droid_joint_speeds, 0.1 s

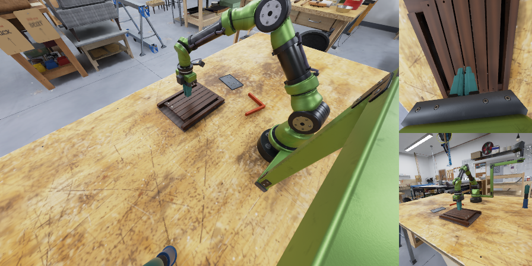R joints 0 41 18 81 -33 71 -90, 489 98 81, 0 -1 -100, -100 -2 0, 6. Camera 32 450 536, 41 -40 -82, -69 -72 0

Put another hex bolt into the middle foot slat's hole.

[-0.20, 0.18, 0.01, -0.08, 0.02, -0.18, 0.32, 0.96]
